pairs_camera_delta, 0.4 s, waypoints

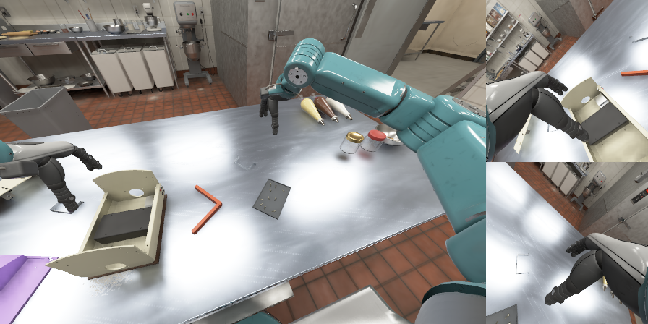R 86 -136 546, 0 71 71, -26 -68 68, 96, tips 15 -9 124, 21 103 125, 4 103 125. L -345 46 352, 0 70 72, 21 70 -68, 94, tips 15 8 124, 21 -101 126, 4 -101 125. Base. Head -18 45. Camera 525, 0 -71 -71

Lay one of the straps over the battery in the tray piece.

R: position x=-41 y=+48 z=+54 rotation rx=-0.2 ry=+14.4 rz=+14.5 grip=-32 thumb thumb_x=+0 thumb_y=+18 thumb_z=+1 index index_x=+0 index_y=-18 index_z=+0 middle middle_x=+0 middle_y=-17 middle_z=+0 | L: position x=+0 y=+0 z=+0 grip=-1 thumb thumb_x=+0 thumb_y=+0 thumb_z=+0 index index_x=+0 index_y=+1 index_z=+0 | base forward=+0 left=+0 turn_left=+0.0
